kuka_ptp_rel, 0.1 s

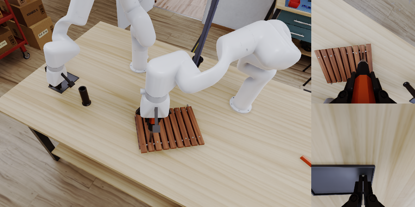R joints -38 20 1 130 -24 22 -105, 453 -634 30, 4 -21 -98, 100 -1 5, 2. L joints 12 27 31 83 -13 73 -107, 540 -20 236, -2 -2 -100, 48 -88 1, 30. Camera 958 134 887, -59 -21 -78, -42 90 8

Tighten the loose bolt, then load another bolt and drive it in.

R: GRIP(0.0)
L: PTP_REL {A1 0.04, A2 0.13, A3 -0.03, A4 -0.13, A5 -0.05, A6 0.01, A7 0.00}
L: GRIP(0.0)
